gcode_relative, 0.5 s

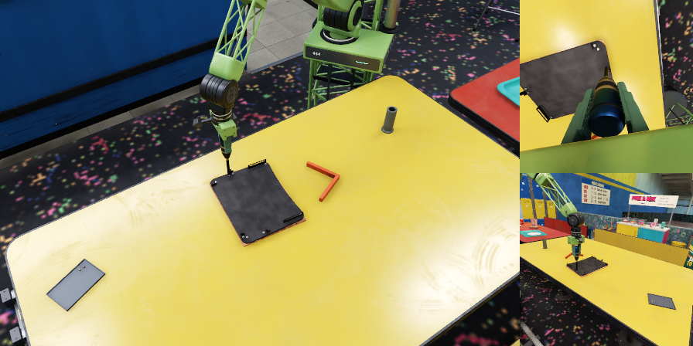R 915 -155 914, 0 0 -100, -66 -75 0, 36. Base. Camera 1867 404 1971, -62 -28 -73, -39 92 -3

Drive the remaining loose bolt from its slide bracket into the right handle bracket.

G91 G1 X0.4 Y1.2 Z-1.7 A0.0 B0.0 C0.0 S25.8
